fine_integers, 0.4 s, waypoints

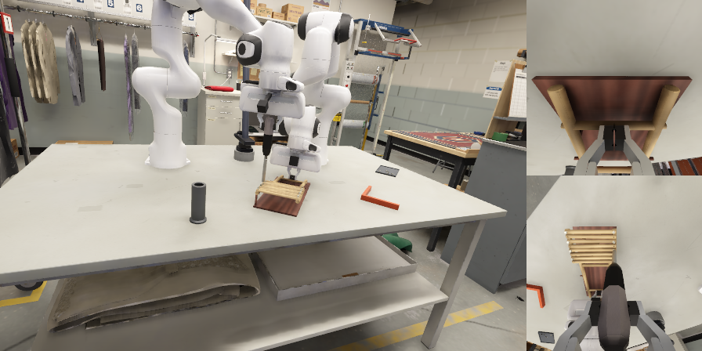R 478 -83 258, -2 1 -100, -61 -79 1, 28. L 355 92 36, 19 -15 -97, 61 79 0, 2. Camera 1292 -425 406, -87 36 -33, 35 93 10
47835,-8293,25837,29732,-10124,-308,2773,35539,9176,3643,9351,27596,-1183,170

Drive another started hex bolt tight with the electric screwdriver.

49016,-9289,26518,29719,-10125,-332,0,35567,9268,3045,9355,27656,-1189,600
